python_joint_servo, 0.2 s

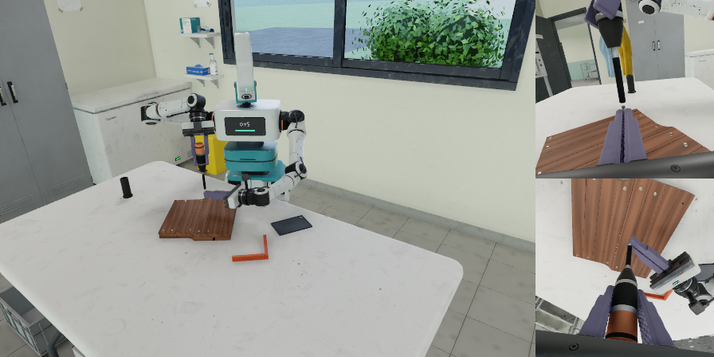R joints 114 37 -83 104 -93 86 -126, 532 -110 264, 52 14 -84, -25 97 0, 36. L joints 56 6 -40 50 -62 81 -83, 525 -104 111, -26 -96 -10, -97 26 0, 2. Torso joints 222. Base. Camera 1914 384 875, -89 -14 -44, -14 99 -4
right.servo_j([1.988, 0.641, -1.451, 1.807, -1.616, 1.507, -2.200])
right.gripper.move(0.036)
left.servo_j([0.977, 0.103, -0.702, 0.871, -1.079, 1.405, -1.454])
left.gripper.move(0.002)
torso.move(0.222)
base.move(0.000, 0.000, 0.000)

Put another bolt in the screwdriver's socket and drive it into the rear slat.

right.servo_j([1.979, 0.648, -1.454, 1.822, -1.625, 1.501, -2.192])
right.gripper.move(0.000)
left.servo_j([0.976, 0.104, -0.702, 0.872, -1.079, 1.405, -1.454])
left.gripper.move(0.000)
